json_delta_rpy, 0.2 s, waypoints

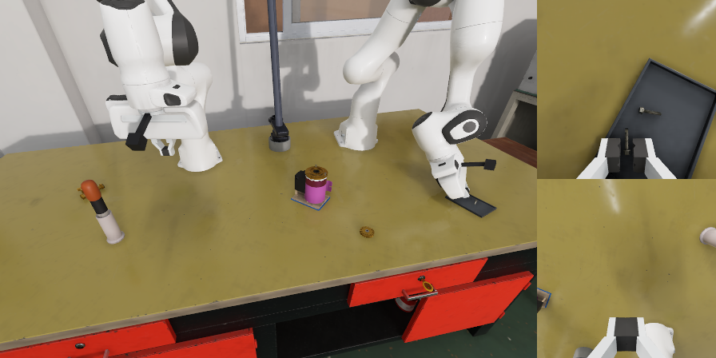R 501 -367 291, 0 0 -100, -28 -96 0, 0. L 502 513 21, 46 47 -76, 72 -69 1, 10. Camera 1067 -222 563, -82 12 -56, 18 98 -4

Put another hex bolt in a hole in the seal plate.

{"right": {"position": {"x": 0.0, "y": -0.1, "z": 0.0}, "grip": 0.01}, "left": {"position": {"x": 0.0, "y": -0.1, "z": 0.0}, "rotation": {"roll": 0.0, "pitch": 0.0, "yaw": -0.5}, "grip": 0.09}}
